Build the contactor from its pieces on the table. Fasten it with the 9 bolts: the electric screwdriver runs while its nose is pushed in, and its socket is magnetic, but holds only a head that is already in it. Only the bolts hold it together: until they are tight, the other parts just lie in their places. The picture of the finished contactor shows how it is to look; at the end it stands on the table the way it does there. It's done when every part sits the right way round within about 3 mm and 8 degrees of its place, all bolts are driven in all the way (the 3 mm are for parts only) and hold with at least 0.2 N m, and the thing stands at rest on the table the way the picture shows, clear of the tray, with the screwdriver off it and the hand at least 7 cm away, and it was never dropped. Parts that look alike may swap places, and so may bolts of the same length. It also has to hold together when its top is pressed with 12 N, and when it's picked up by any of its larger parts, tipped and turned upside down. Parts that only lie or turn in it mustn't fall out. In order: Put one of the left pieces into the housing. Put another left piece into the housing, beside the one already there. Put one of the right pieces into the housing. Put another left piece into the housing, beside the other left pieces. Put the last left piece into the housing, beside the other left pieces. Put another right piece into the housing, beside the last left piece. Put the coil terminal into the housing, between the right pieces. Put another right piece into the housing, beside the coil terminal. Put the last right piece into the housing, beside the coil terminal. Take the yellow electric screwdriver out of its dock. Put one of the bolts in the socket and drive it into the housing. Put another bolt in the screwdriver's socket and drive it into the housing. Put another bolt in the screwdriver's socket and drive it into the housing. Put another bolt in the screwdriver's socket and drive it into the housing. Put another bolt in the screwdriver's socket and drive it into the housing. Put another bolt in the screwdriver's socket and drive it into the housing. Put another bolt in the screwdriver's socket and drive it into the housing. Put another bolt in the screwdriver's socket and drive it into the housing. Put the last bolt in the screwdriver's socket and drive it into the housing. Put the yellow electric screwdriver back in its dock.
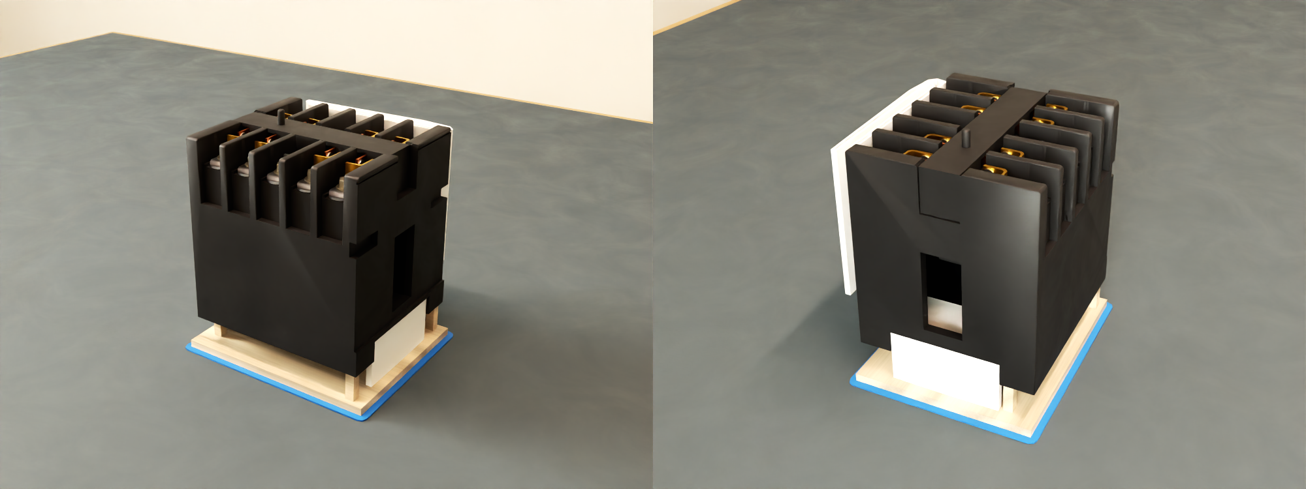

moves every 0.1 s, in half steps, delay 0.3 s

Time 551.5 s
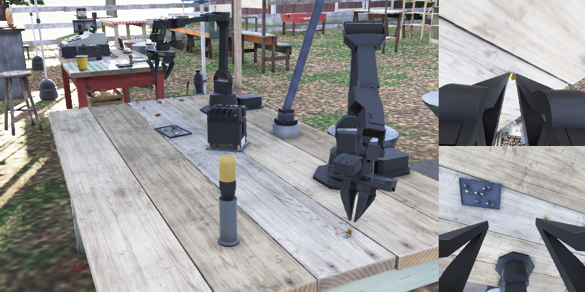C518 R436579720496600494433502574066 L578623490483596479581501441011

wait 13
L501498496498500501500
L498502494
L497508492498502501500
L496514493
L496516493499502503500
L494516494
L494514494
hold
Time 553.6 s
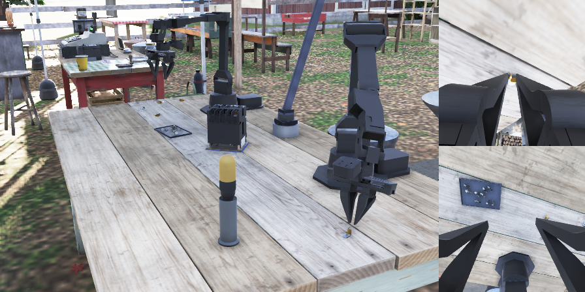C518 R436579720496600494433502574066 L578625489482596479580501440011

L496504495
hold
L497498497
hold
hold
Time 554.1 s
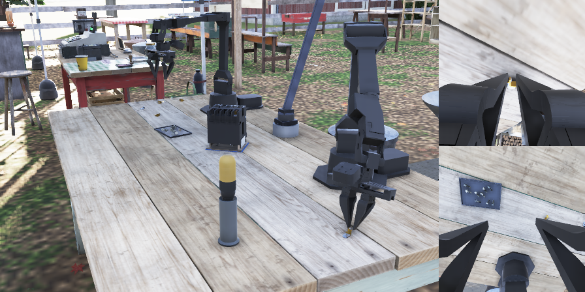C518 R436579720496600494433502574066 L577627489482596479580502440011

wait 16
L497496497496502501489
L499496496
L499496496498500501500
hold
hold
hold
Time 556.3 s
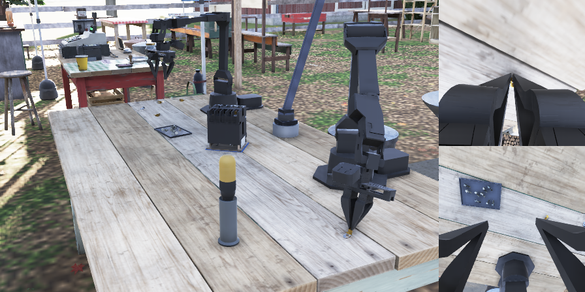C518 R436579720496600494433502574066 L577627489481596479580502440002

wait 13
L500490494
L499476490494500500500
L491460486492502501500
L476440485490508501500
L451426485488520502500
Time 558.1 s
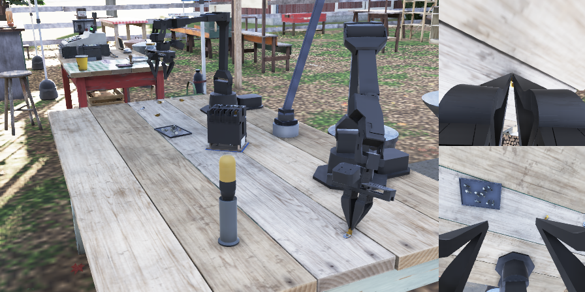C518 R436579720496600494433502574066 L577627489481596479580502440002

L419424491487536500500
L393432502489548498500
L374444515492558496500
L365452526496562495500
L365454539496562495500
